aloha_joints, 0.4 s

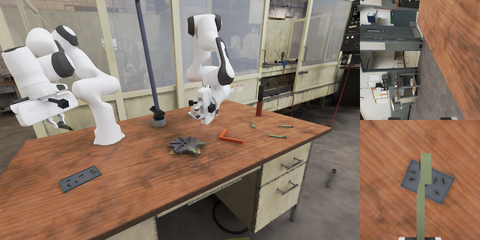R joints 21 -49 -59 158 -31 56 -47, 370 -534 255, 13 21 -97, 63 -77 -8, 7. L joints 39 5 -13 149 128 59 -65, 464 45 203, 32 -91 -25, -14 21 -97, 34. Camera 1143 -393 473, -84 42 -35, 47 88 -6
[0.684, 0.080, -0.223, 2.608, 2.230, 1.029, -1.128, 0.43, 0.365, -0.849, -1.026, 2.754, -0.549, 0.972, -0.821, 0.09]

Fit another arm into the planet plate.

[0.686, 0.084, -0.223, 2.607, 2.231, 1.030, -1.125, 0.43, 0.428, -0.920, -0.820, 2.800, -0.419, 1.034, -0.619, 0.00]
